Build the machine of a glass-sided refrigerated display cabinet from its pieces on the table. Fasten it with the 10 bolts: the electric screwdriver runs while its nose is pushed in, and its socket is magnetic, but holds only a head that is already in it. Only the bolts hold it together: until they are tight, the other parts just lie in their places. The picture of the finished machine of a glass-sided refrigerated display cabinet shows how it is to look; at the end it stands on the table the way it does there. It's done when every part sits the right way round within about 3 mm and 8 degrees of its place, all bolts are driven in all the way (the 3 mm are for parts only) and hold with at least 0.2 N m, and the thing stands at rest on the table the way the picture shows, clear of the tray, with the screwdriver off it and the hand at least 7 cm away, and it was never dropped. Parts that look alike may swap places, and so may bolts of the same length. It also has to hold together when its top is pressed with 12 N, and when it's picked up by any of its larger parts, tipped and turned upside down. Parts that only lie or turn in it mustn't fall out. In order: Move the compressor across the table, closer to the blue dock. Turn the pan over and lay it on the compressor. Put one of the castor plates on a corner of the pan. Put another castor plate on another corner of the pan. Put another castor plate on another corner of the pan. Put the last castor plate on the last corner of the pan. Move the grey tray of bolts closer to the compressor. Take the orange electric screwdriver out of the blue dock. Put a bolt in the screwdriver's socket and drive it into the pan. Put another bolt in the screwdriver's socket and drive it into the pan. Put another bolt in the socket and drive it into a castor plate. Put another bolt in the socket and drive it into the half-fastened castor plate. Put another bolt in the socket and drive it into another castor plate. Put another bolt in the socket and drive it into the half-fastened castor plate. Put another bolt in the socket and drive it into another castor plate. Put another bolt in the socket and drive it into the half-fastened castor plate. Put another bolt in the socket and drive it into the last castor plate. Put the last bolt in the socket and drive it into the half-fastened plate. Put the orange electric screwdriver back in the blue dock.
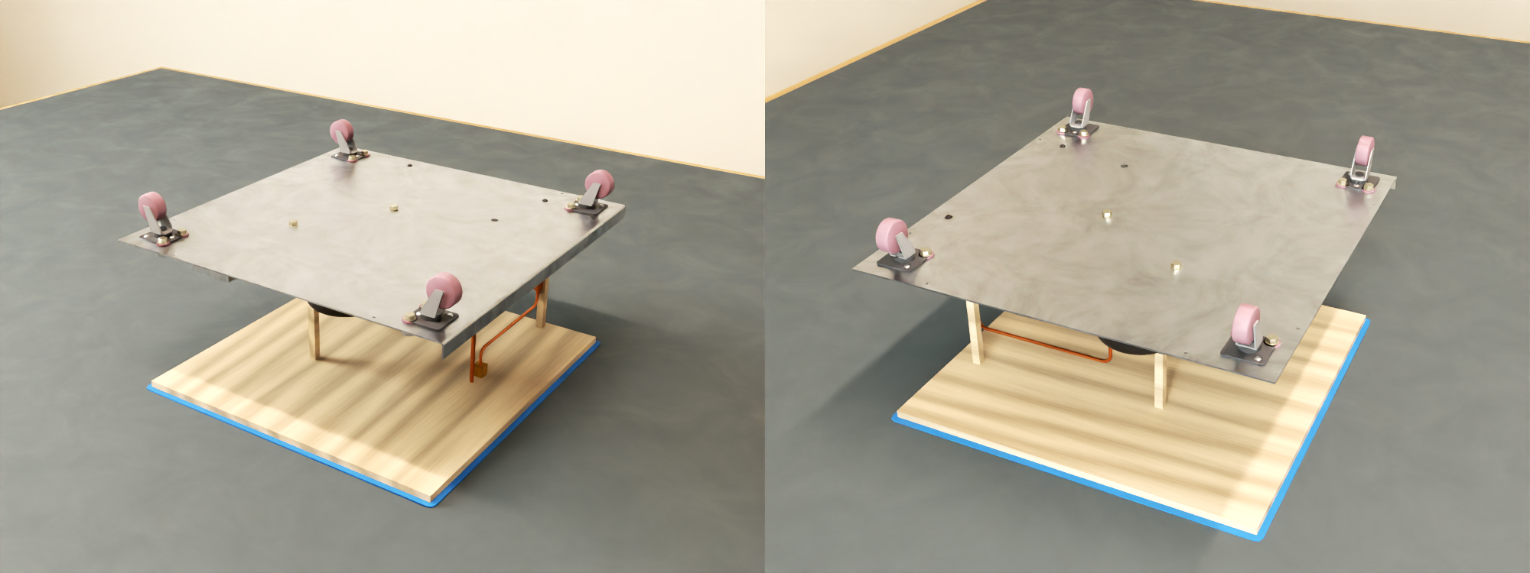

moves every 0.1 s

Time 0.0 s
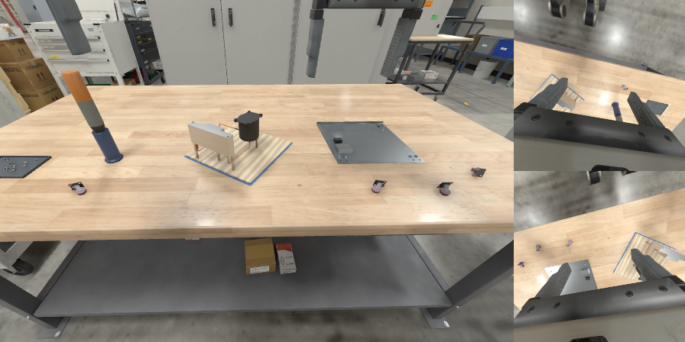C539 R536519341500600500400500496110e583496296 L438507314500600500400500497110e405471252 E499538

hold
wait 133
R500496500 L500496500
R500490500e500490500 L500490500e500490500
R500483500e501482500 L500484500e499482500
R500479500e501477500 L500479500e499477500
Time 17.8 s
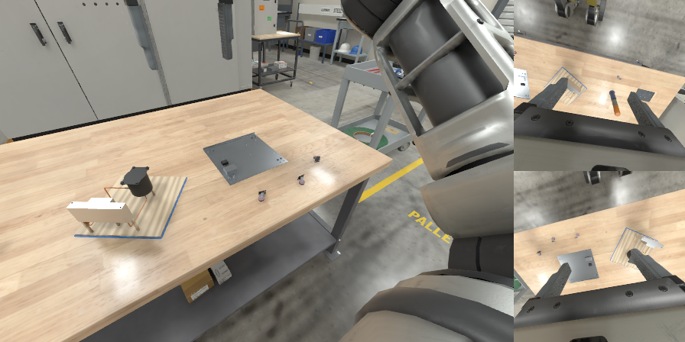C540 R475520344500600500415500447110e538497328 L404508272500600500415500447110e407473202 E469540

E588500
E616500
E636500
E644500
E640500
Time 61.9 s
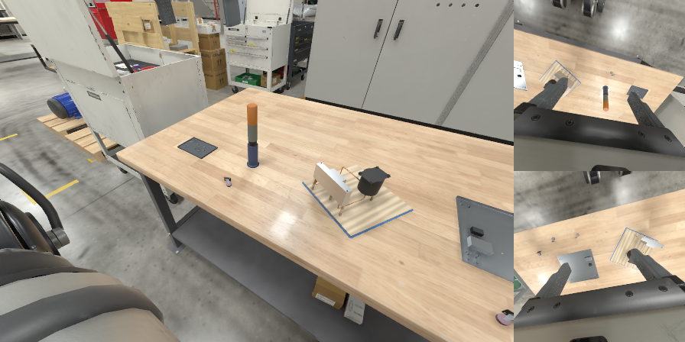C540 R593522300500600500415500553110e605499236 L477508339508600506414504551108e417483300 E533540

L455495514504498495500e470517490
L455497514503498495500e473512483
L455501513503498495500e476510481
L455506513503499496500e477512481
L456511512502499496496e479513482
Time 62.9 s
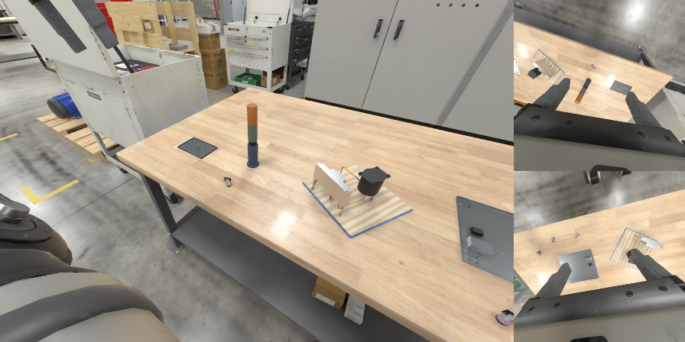C540 R593522300500600500415500553110e605499236 L431518350525596514414515550102e393501284 E533540

L468534508499502498495
L474539508499504498500e490521496
L480542506498505498500
L485544504498506498500
R500500500 L490546504498507498496
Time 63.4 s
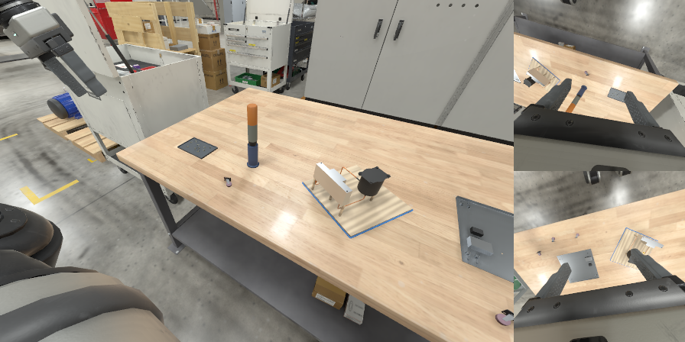C540 R593522300500600500415500553110e605499236 L416541354532594510420521556097e387513282 E533540

L495548504497508499500
L501548504497509499500
L509547504498510499500
L516545503498512499500
L521543503498513499500
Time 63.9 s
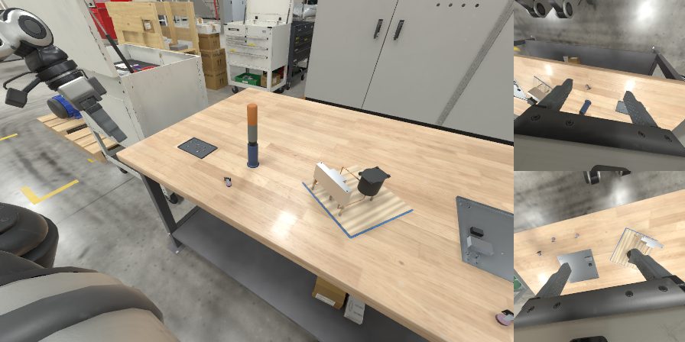C540 R593522299500600500415500553110e605499236 L418567356535594499433526569093e387519286 E533540

L525542503499513499495
L528540502499513500500
L531537502499514500500
L534533502500515500500
L537530501500515500500
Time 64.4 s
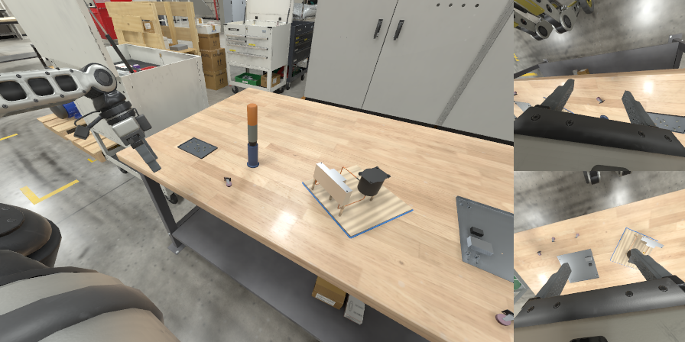C540 R593522300500600500415500553110e605499236 L435589358534593487454528584088e392528298 E533540

L540525500500515500500
L542521500501516500495
L544519500502517500500
L544518500502517501500
L544516500502517501500
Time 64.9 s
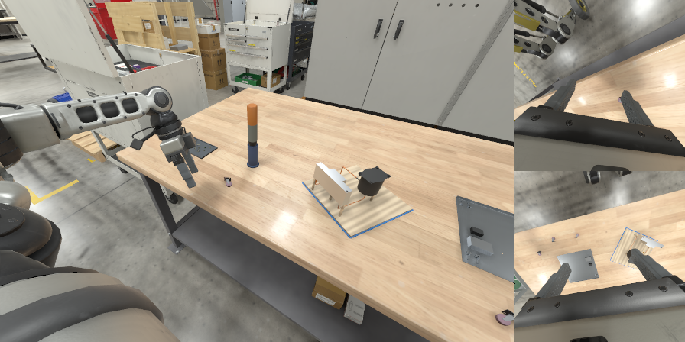C540 R593522300500600500415500553110e605499236 L458601358528594479482527595083e402541311 E533540

L545514500503517501500
L546511500504517501500
L545507499504517501496
L545503499504517502500
L546500499505518502500
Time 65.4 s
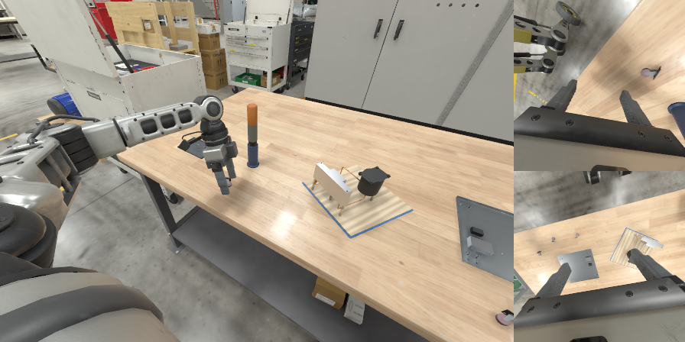C540 R593522299500600500415500553110e605499236 L483606358518596477513521597079e420552322 E533540

L546499499505518502500
L545499499505517502500e540503515
L545498500506517502500
L545496500506517502496
L544494498506517502500
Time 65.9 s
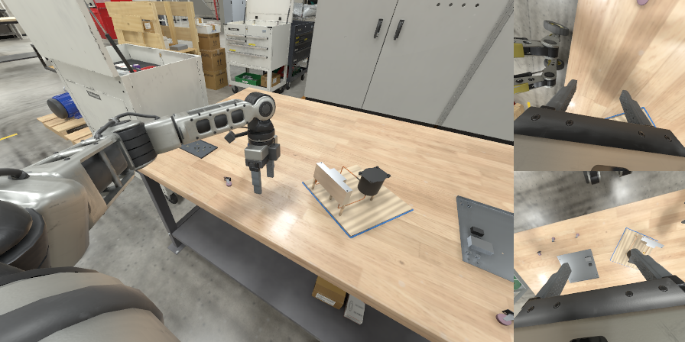C540 R593522299500600500415500553110e605499236 L508605358507598483544513589077e443554330 E533540

L542492498507517503500
L541490498508517503500
L540489498508516503500
L539487498509516503500
L539485497509516503500
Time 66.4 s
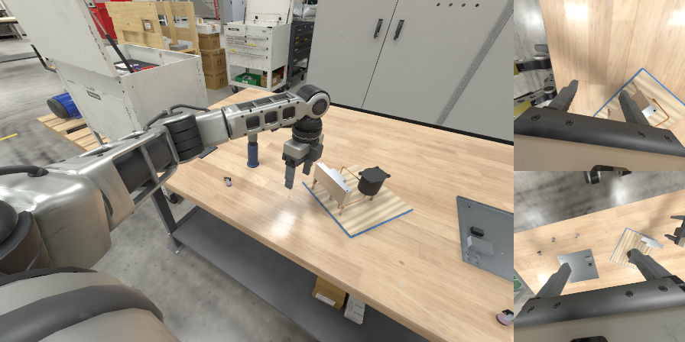C540 R593522300500600500415500553110e605499236 L531599357497600496570505571075e466550332 E533540

L538485497509516503500
L538485497509515503500
L538485497509515503500
L536488498508514503500
L529496499507512503500
